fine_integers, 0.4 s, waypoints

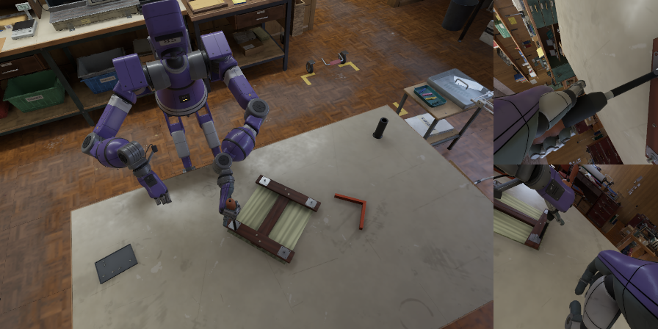R 556 -209 172, 0 -1 -100, 94 34 0, 4, tips 17 33 106, 18 61 108, 7 43 74, -10 40 66. L 758 44 179, 80 50 -34, -50 86 9, 0, tips 66 -96 79, 21 -30 73, 6 -26 65, -11 -25 60. Base. Camera 1226 -67 1119, -59 18 -79, 35 93 -5
55586,-20851,17200,17960,25643,-158,382,1748,3324,10643,1789,6094,10830,656,4318,7388,-978,3993,6593,75833,4366,17919,-4419,18895,4393,0,6554,-9564,7860,2145,-2960,7264,553,-2568,6534,-1063,-2503,6035,0,0,0

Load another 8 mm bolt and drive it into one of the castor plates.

55523,-20830,17210,17923,25651,-164,369,1753,3237,10689,1769,6079,10818,649,4244,7351,-982,4022,6527,75824,4317,18354,-4429,18895,4376,0,6428,-9630,7981,2139,-2960,6864,565,-2889,6057,-1076,-2805,5528,2,5,0
